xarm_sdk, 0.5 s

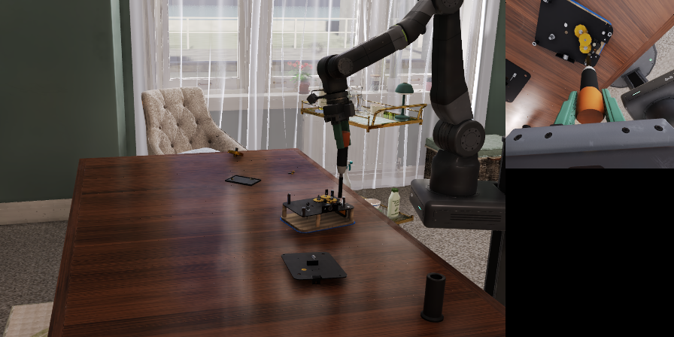R 429 125 1008, -19 11 -98, -50 -87 0, 37. Base. Camera 583 1813 1403, 7 -96 -27, -100 -7 1
arm.set_servo_cartesian([428.5, 124.9, 1008.2, -179.9, 12.7, -29.7])
arm.set_gripper_position(285)
base.move(0.0, 0.0, 0.0)

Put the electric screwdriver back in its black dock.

arm.set_servo_cartesian([405.9, 199.5, 1036.9, -179.9, 12.9, -29.7])
arm.set_gripper_position(209)
base.move(0.0, -0.1, 0.0)
